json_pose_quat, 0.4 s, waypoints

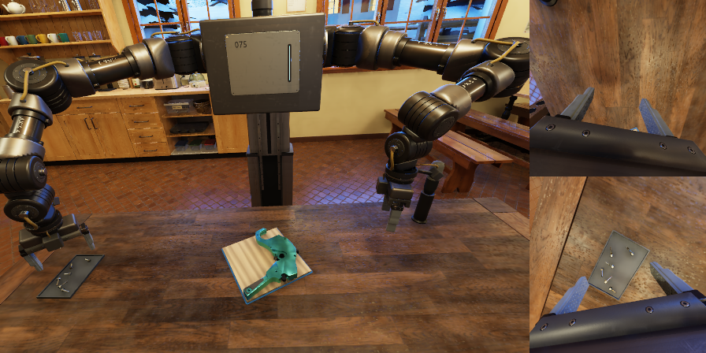R 459 -571 79, -13 -17 -98, -66 75 -4, 109. L 390 334 142, 0 -1 -100, 97 -25 0, 80. Base. Camera 913 33 572, -87 -5 -49, -3 100 -5
{"right": {"position": [0.459, -0.571, 0.079], "rotation": [0.091, 0.347, -0.932, 0.057], "gripper": 0.109}, "left": {"position": [0.390, 0.334, 0.142], "rotation": [0.001, 0.791, 0.611, -0.002], "gripper": 0.080}, "base": [0.000, 0.000, 0.000]}

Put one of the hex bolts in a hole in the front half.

{"right": {"position": [0.432, -0.564, 0.064], "rotation": [0.206, 0.510, -0.818, 0.171]}, "left": {"position": [0.390, 0.335, 0.142], "rotation": [0.002, 0.791, 0.611, -0.002]}}
